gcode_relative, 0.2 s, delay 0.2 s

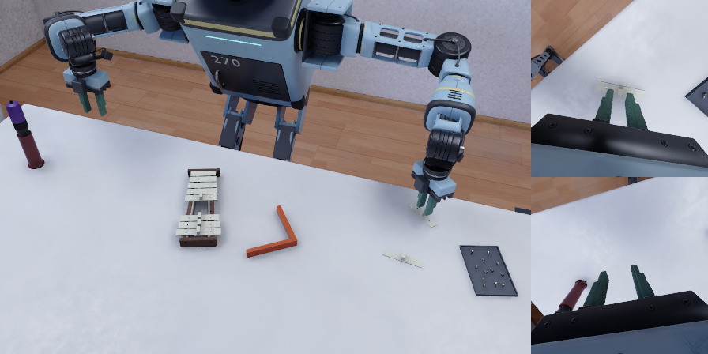R 421 -330 173, 0 0 -100, 0 100 0, 40. L 358 613 33, -1 0 -100, 74 67 0, 22. Base. Camera 1373 517 965, -70 -25 -67, -33 94 0

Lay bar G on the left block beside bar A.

T2 G91 G1 X-0.3 Y1.0 Z-7.7 A-0.2 B-0.1 C0.2 S21.9
